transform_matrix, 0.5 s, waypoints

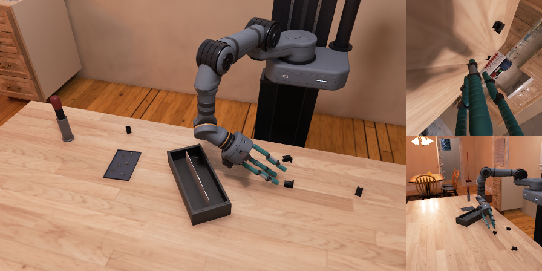R 459 3 45, -2 85 -53, -98 8 17, 44. Base. Camera 1293 -24 886, -74 -21 -64, -26 96 -1
matrix: -0.187 -0.982 -0.019 0.459 -0.523 0.083 0.848 0.003 -0.831 0.168 -0.530 0.045; gripper: 0.044
base: 0.000 0.000 0.000

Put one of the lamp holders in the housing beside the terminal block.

matrix: -0.500 -0.866 -0.002 0.459 -0.367 0.210 0.906 -0.001 -0.785 0.454 -0.422 0.039
